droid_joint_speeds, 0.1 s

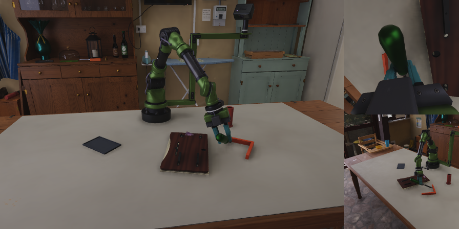R joints -15 34 11 99 4 36 27, 449 243 69, 20 32 -93, -36 -86 -37, 32. Camera 1257 -93 507, -92 14 -36, 15 99 0

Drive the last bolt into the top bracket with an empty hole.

[-0.01, -0.01, -0.01, -0.01, -0.01, 0.02, 0.01, 1.00]
